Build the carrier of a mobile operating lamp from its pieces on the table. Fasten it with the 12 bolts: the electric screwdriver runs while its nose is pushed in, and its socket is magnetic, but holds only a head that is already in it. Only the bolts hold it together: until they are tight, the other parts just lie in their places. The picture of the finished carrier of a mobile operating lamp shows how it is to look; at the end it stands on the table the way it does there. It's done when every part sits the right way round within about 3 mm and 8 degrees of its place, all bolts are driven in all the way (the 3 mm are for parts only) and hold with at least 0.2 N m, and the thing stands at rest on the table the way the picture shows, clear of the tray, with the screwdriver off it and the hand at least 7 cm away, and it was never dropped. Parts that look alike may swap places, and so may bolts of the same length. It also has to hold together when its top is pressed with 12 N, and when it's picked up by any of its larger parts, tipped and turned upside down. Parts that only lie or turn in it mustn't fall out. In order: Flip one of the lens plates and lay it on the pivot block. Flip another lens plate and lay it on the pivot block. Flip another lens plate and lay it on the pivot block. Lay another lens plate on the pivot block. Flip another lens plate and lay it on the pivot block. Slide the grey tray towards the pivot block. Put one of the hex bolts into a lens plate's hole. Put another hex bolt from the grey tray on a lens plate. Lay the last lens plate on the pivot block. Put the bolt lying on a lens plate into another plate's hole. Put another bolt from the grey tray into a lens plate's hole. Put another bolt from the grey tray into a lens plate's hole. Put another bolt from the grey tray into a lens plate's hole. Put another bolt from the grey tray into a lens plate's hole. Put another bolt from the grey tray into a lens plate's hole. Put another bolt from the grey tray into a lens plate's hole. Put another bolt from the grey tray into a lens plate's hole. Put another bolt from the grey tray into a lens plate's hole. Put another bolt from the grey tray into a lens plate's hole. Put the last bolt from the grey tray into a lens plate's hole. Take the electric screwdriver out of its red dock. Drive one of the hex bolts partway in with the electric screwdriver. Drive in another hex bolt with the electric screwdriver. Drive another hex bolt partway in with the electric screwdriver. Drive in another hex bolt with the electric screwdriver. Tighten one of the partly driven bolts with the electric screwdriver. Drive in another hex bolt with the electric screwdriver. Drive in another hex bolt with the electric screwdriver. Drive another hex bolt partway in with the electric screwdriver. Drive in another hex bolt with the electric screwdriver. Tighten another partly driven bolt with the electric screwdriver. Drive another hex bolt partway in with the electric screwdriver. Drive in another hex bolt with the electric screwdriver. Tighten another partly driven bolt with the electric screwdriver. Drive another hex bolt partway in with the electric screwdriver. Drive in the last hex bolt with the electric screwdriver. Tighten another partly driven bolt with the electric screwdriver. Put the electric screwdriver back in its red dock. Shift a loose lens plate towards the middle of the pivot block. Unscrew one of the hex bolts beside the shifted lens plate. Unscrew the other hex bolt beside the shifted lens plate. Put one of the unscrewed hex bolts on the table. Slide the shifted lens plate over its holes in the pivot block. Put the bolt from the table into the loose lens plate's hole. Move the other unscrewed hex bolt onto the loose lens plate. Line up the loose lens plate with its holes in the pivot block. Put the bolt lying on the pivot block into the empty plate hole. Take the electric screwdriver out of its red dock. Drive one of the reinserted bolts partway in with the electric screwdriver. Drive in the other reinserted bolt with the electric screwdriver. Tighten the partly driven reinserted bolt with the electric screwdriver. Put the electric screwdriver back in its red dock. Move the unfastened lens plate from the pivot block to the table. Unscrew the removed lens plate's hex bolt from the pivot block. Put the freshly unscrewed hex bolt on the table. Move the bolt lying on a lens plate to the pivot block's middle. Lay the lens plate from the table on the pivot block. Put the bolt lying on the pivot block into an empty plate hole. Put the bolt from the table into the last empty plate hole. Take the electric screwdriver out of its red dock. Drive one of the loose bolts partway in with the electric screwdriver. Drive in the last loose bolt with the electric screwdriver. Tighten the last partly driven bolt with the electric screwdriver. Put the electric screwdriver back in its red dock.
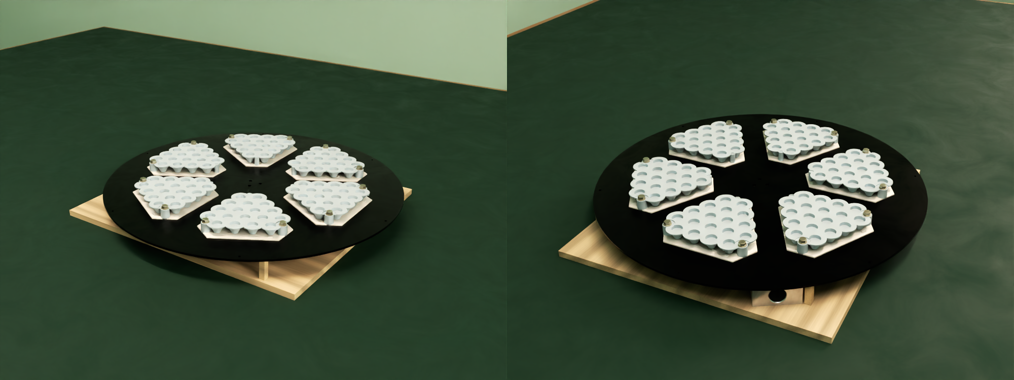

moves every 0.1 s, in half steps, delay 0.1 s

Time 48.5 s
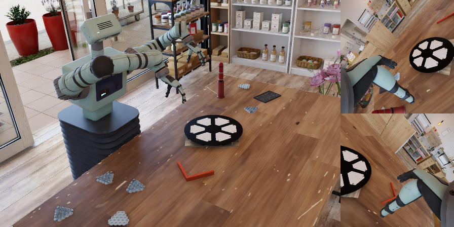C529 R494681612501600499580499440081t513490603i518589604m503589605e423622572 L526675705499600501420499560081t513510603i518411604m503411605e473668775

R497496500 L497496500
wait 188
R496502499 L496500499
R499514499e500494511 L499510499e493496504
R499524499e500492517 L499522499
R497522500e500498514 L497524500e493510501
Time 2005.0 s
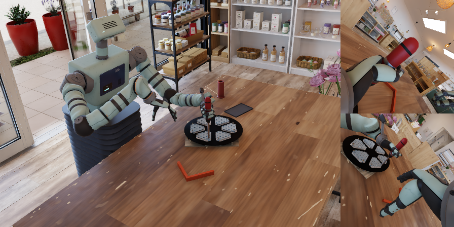C529 R478700599502600500600498495081t513489603i518587605m503589605e394686569 L524708609432494427427492568000t529447587i517470559m505470557e485726709

L499504501499500504500
L500504503
hold
hold
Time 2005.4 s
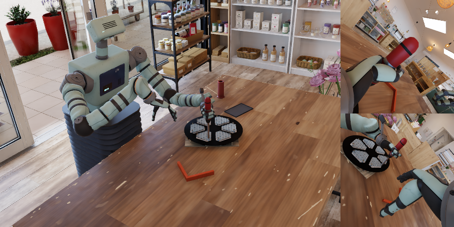C529 R478700599502600500600498495081t513489603i518587605m503589605e394687569 L524709609432494427427492568000t529447587i517470559m505470557e485726709

hold
L499502501
hold
hold
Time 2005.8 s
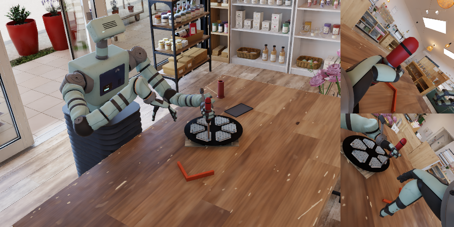C529 R478700599502600500600498496081t513489603i518587605m503589605e394686569 L524709609432494427427492568000t529447587i517470559m505470557e485726709

L497502503m500491492
hold
hold
hold
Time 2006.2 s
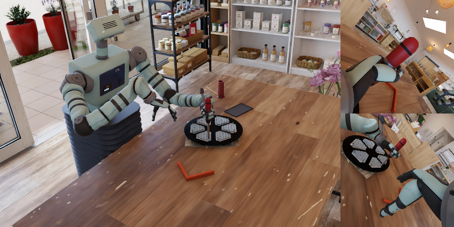C529 R478700599502600500600498495081t513489603i518587605m503589605e394686569 L524709609432494427427492568000t529447587i517470559m505470558e485726709

L497502500
Lm500492491
hold
hold
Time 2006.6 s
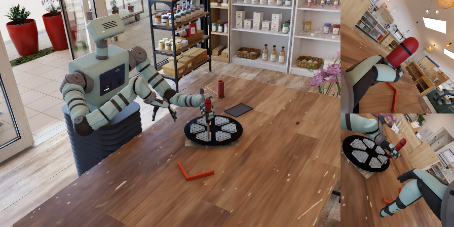C529 R478700599502600500600498496081t513489603i518587605m503589605e394686569 L524710609432494427427492568000t529447587i517470559m504470557e485726709

hold
hold
hold
hold
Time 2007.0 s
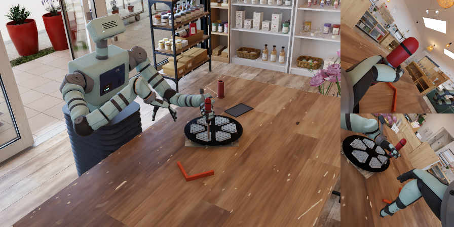C529 R478700599502600500600498496081t513489603i518587605m503589605e394686569 L524710609432494427427492568000t529447587i517470559m504470557e485726709

hold
hold
hold
hold
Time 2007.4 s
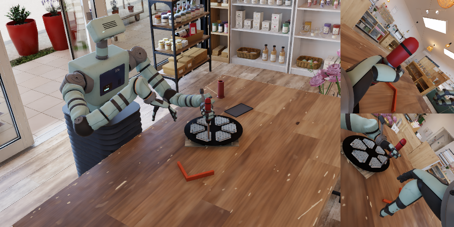C529 R478700599502600500600498496081t513489603i518587605m503589605e394686569 L524710609432494427427492568000t529447587i517470559m504470557e485726709

hold
Li501492488
hold
hold
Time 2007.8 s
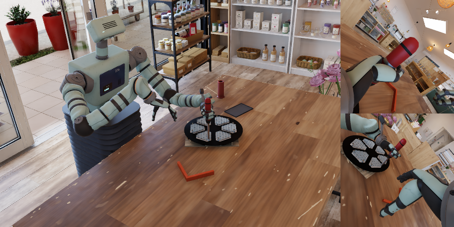C529 R478700599502600500600498495081t513489603i518587605m503589605e394686569 L524710609432494427427492568000t529447587i516470559m504470557e485726709

Lm501492491
hold
hold
hold
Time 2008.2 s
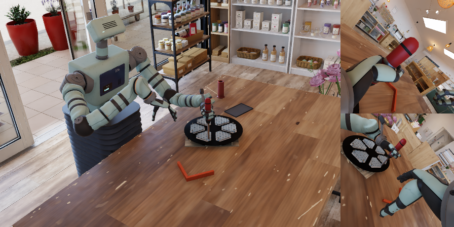C529 R478700599502600500600498495081t513489603i518587605m503589605e394686569 L524710609432494427427491568000t529447587i516470559m505470557e485726709

hold
hold
hold
Li502492488
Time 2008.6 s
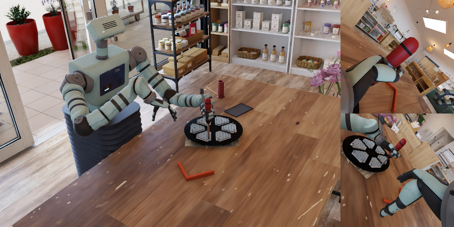C529 R478700599502600500600498496081t513489603i518587605m503589605e394686569 L524710609432494427427491568000t529447587i516470559m505470557e485726709

hold
hold
Lm500492491
hold
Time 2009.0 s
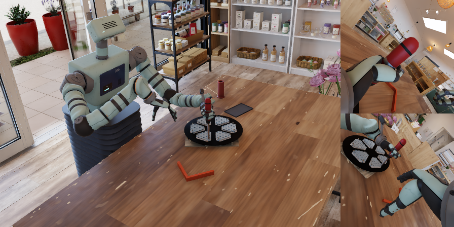C529 R478700599502600500600498495081t513489603i518587605m503589605e394686569 L524710609432494427427492568000t529447587i517470559m505470557e485726709

hold
hold
hold
hold
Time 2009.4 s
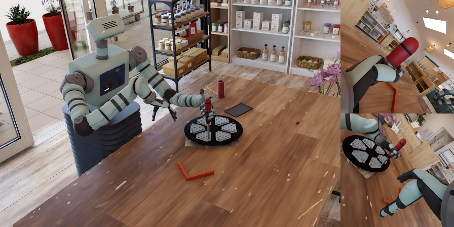C529 R478700599502600500600498495081t513489603i518587605m503589605e394686569 L524710609432494427427492568000t529447587i517470559m505470557e485726709

hold
hold
hold
hold
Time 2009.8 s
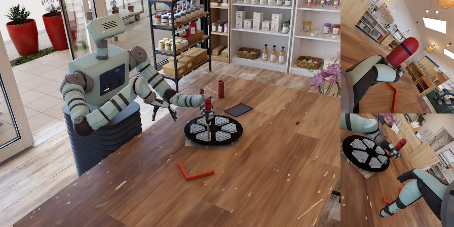C529 R478700599502600500600498495081t513489603i518587605m503589605e394686569 L524710609432494427427492568000t529447587i517470559m505470557e485726709

hold
hold
hold
hold
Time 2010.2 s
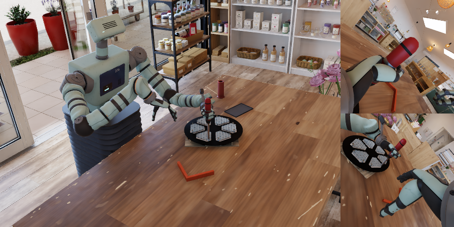C529 R478700599502600500600498495081t513489603i518587605m503589605e394686569 L524710609432494427427492568000t529447587i517470559m505470557e485726709

hold
hold
hold
hold
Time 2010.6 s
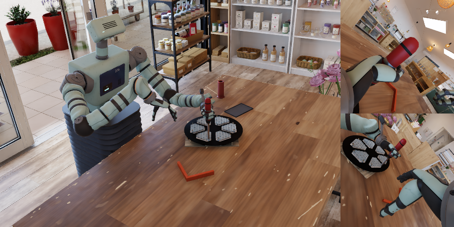C529 R478700599502600500600498496081t513489603i518587605m503589605e394686569 L524710609432494427427492568000t529447587i517470559m505470557e485726709

hold
hold
hold
hold
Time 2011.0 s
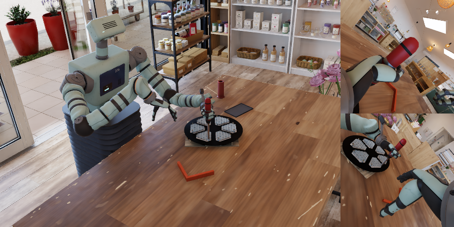C529 R478700599502600500600498495081t513489603i518587605m503589605e394686569 L524710609432494427427492568000t529447587i517470559m505470557e485726709

hold
hold
hold
hold
